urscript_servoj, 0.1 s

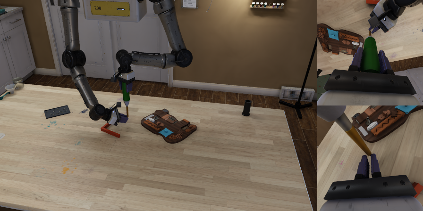R joints 15 2 -64 42 95 -59 66, 209 75 812, -50 71 -49, 86 49 -15, 9. L joints -5 24 -52 127 11 -103 30, 204 94 1017, 0 -1 -100, -47 -88 1, 37. Torso joints 718. Base. Camera 1524 551 1780, -83 -17 -53, -20 98 0
servoj([0.2535, 0.0276, -1.1234, 0.7322, 1.6524, -1.0345, 1.1580]) # right
rq_move(230) # right
servoj([-0.0941, 0.4226, -0.9051, 2.2082, 0.1871, -1.8027, 0.5198]) # left
rq_move(155) # left
set_torso([0.718])
set_base([0.000, 0.000, 0.0000])

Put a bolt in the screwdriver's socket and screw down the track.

servoj([0.2540, 0.0265, -1.1233, 0.7302, 1.6525, -1.0350, 1.1567]) # right
rq_move(229) # right
servoj([-0.0901, 0.4201, -0.9043, 2.2372, 0.1864, -1.8343, 0.5236]) # left
rq_move(255) # left
